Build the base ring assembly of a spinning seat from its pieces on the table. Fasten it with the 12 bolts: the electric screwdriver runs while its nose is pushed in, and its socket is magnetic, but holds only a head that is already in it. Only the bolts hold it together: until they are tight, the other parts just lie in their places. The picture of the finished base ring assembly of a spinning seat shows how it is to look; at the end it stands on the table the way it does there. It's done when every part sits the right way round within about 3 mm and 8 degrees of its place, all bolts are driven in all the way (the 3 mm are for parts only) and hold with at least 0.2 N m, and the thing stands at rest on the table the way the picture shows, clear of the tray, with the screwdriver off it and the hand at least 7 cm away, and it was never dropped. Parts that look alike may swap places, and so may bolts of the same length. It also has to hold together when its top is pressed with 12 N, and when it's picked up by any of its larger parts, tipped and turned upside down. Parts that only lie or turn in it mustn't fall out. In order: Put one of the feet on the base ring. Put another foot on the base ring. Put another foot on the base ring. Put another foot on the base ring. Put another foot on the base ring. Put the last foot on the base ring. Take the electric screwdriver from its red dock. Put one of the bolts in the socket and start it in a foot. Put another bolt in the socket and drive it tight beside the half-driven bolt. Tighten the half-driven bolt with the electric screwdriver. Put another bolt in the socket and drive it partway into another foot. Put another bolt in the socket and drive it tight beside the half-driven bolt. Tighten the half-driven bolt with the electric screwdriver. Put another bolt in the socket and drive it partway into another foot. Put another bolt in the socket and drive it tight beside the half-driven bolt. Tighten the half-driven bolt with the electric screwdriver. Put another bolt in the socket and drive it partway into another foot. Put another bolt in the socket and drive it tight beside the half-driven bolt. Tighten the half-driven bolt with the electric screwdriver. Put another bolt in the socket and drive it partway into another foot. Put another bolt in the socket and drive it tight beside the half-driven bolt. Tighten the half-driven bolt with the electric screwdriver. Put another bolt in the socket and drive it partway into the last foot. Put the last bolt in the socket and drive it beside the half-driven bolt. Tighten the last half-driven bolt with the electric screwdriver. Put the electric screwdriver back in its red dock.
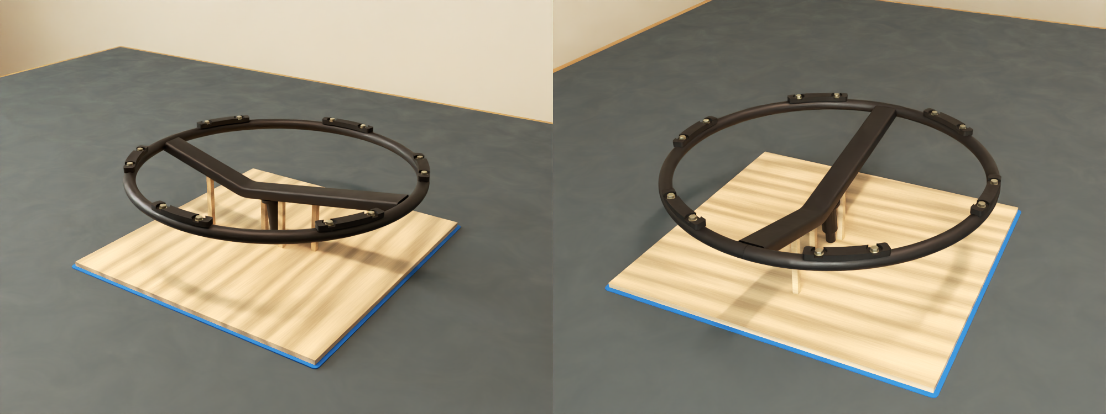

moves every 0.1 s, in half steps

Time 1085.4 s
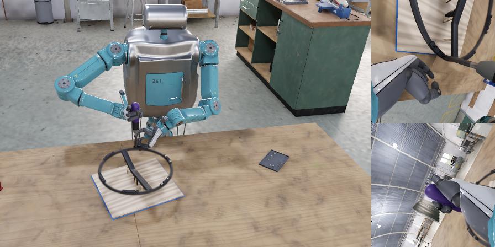C531 R469698601588460474472500404000t566596578i521530577m505527564e370704657 L452748621400503505499407537004t518467606i518439608m506457574e544737685

R498496499500500500500
R500496500
R500494500500500500500
R500490500
R502484501
